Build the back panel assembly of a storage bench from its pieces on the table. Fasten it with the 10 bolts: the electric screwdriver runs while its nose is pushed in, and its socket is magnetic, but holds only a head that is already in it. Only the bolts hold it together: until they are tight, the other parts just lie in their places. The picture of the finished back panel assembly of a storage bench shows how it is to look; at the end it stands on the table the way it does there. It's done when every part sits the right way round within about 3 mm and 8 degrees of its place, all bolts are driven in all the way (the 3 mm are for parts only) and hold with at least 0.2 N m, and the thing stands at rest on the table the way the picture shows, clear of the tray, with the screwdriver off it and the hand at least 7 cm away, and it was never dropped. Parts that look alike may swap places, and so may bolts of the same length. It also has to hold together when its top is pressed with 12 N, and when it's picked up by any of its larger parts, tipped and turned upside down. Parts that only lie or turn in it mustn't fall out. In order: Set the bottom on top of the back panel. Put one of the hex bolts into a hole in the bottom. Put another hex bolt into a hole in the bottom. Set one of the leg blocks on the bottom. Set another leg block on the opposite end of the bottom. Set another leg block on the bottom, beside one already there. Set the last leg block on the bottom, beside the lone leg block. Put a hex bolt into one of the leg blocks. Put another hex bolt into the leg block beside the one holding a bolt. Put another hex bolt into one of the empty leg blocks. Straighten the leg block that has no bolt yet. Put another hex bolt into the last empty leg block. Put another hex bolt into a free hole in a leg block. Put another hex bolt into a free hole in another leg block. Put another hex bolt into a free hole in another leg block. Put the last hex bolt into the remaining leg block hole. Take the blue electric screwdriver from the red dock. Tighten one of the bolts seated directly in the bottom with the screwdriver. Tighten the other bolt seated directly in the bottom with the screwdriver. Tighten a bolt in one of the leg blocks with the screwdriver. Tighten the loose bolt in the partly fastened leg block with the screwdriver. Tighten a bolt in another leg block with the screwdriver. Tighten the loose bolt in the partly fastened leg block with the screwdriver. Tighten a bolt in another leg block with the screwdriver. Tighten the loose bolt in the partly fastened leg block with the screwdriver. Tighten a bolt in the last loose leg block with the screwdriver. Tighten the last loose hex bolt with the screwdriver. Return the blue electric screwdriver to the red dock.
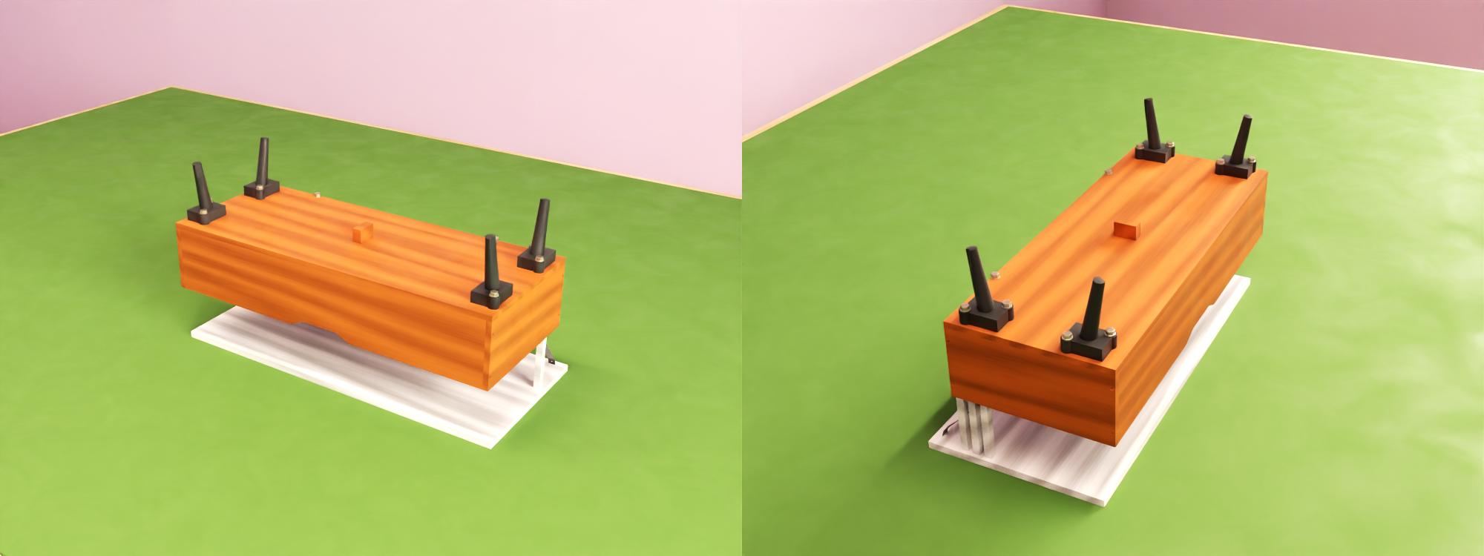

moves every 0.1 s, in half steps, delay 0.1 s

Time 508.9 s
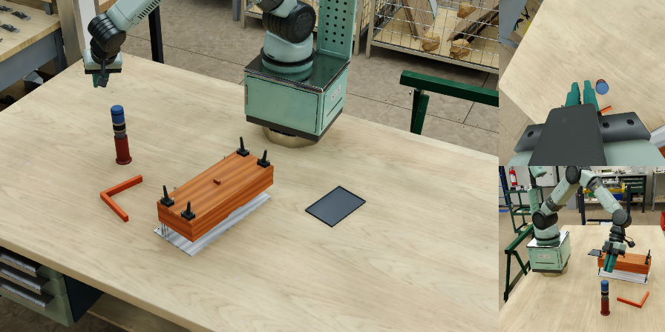C537 R396742666476589539596515525011e476649670

R513482485461568499500e485488544
R511480484466560496500
R509478484470554495500e489490536
R507478483475546494500
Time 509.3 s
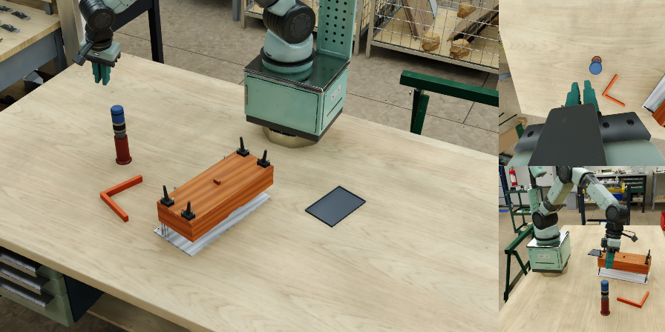C537 R399739663491598519594514470011e473646678

R504478487479538494500e494494527
R504480487483530495500
R502484492487524496500
R502488494490516497500
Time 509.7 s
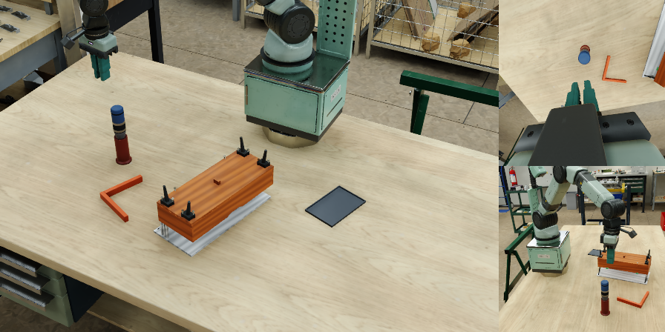C537 R401734660499600505582504442011e472645684

R501494498494508498500
hold
hold
hold
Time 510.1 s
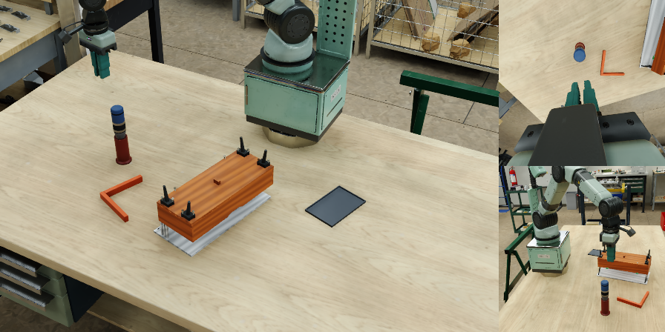C537 R401732659500600500577500436011e472644685

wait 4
R500504500500500500540
R500524500500500500540e491506503
R500546500500500500540
R500564500502502501540
